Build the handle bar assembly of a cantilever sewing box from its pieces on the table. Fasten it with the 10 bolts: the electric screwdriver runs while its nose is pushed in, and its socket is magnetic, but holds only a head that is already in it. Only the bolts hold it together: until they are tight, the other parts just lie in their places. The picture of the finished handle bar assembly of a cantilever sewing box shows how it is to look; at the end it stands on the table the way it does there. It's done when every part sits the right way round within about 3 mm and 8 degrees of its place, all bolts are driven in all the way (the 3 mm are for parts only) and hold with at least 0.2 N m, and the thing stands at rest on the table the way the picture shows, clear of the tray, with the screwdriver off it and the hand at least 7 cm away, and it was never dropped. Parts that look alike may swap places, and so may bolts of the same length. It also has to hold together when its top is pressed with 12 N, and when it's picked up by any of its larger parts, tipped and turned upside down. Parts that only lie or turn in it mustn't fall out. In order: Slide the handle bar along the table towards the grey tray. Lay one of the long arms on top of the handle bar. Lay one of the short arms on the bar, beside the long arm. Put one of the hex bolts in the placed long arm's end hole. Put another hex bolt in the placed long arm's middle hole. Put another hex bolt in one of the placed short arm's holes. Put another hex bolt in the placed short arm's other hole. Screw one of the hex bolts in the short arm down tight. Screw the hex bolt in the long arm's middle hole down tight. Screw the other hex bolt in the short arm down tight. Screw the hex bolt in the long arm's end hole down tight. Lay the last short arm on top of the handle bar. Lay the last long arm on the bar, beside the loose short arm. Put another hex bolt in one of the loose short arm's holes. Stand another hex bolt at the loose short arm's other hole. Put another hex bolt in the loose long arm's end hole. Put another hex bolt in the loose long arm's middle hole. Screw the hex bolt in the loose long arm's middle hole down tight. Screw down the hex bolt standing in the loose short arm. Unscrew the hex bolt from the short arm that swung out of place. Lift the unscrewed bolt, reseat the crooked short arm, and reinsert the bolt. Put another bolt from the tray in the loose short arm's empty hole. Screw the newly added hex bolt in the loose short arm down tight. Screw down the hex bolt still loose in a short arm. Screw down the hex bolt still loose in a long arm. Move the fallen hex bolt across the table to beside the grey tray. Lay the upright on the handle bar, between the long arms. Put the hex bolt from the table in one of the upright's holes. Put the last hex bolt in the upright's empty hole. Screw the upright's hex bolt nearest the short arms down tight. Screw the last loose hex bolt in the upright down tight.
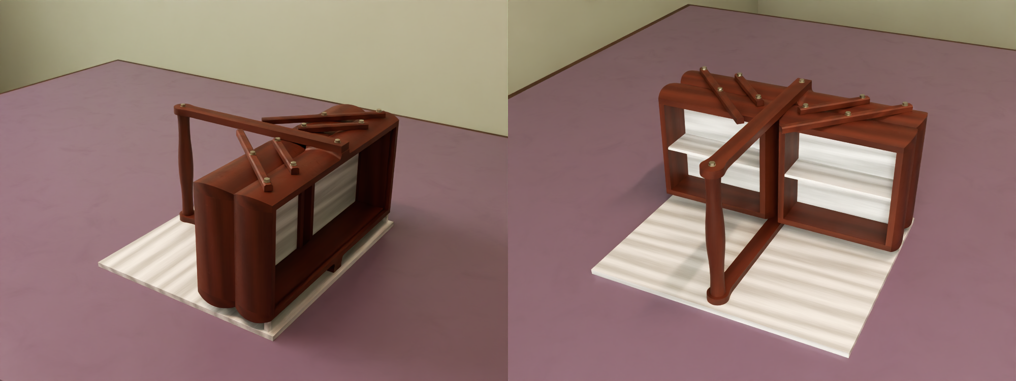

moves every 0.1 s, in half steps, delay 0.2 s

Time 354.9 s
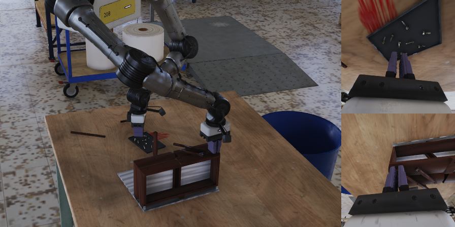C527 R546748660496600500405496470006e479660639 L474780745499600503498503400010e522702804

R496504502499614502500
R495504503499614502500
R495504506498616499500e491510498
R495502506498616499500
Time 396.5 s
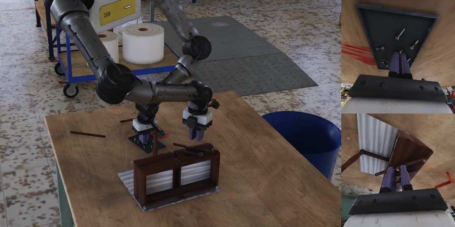C527 R533741668503600497585496448015e464669632 L479787745493598518416504446003e535694780

L500502500500500500506
hold
hold
hold
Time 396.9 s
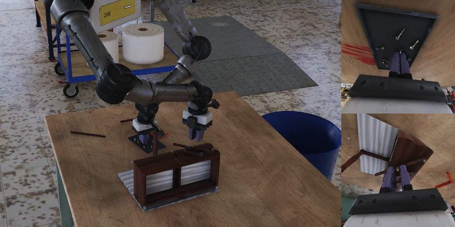C527 R533741668503600497585496448015e464669632 L479787745493598517416503446002e535694780

hold
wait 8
R499500502500496500505
R497500503500486500500
R495502506500472500500
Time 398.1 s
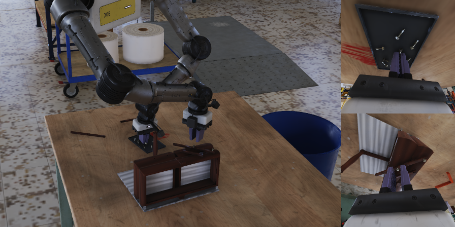C527 R533741668503600497586496448015e464669632 L479787745493598517416503446002e535694780

R492502509500454500500e507488495
R491502513500442500500
R490502515500438500500
R487502518500436503500
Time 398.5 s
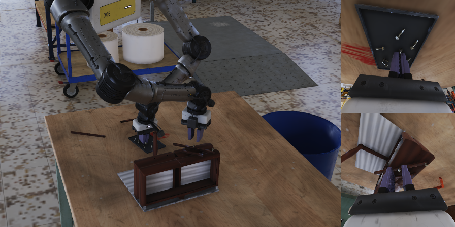C527 R532742670504600498596496473020e465667631 L479787745493598517416503446002e535694780

R490502515499434502500e510484498
R491502513500434500500
R490502515502434501500
R488502516502434501500
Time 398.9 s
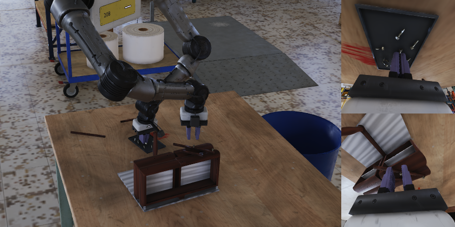C527 R530742674504600499598496521020e467665631 L479787745493598517416503446002e534694780

R490502515500436500500e513486501
R490504515499436502500
R490504515499434502500
R490504515502434501500
